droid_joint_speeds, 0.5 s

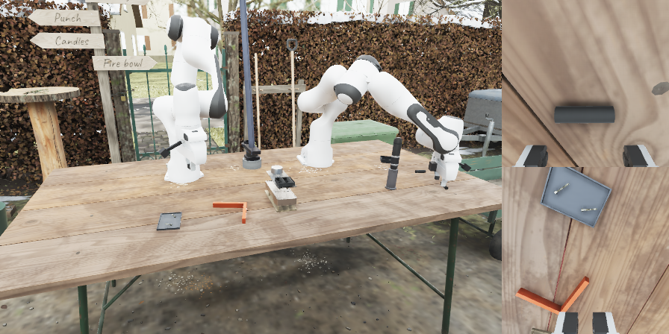R joints -41 -21 45 160 24 39 57, 429 -361 188, 0 0 -100, -97 -26 0, 12. L joints 17 58 -57 115 68 50 -17, 506 723 35, 0 0 -100, 88 -47 0, 62. Camera 1521 -467 575, -90 27 -34, 29 96 0

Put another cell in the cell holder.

[0.00, 0.00, 0.00, 0.00, 0.00, 0.00, 0.00, 0.86, -0.09, 0.05, 0.03, -0.10, -0.01, 0.02, 0.02, 0.23]
